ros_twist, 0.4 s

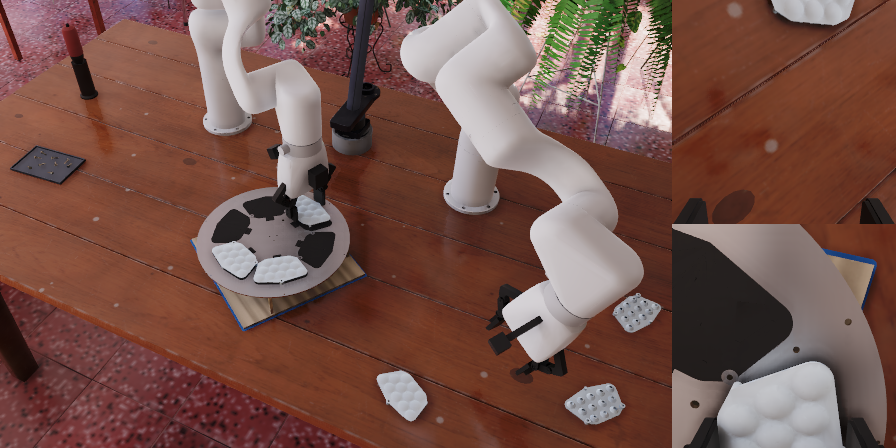R 327 48 86, 0 1 -100, -93 38 0, 66. L 498 528 104, 0 -37 -93, -52 -79 32, 78. Camera 1195 552 1015, -64 -32 -70, -44 90 0

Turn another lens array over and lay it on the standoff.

right_twist: {linear: {x: 0.000, y: 0.000, z: 0.000}, angular: {x: 0.00, y: 0.00, z: 0.00}}
right_gripper: {position: 0.062}
left_twist: {linear: {x: -0.001, y: 0.209, z: -0.074}, angular: {x: 0.55, y: -0.05, z: -0.25}}
left_gripper: {position: 0.078}
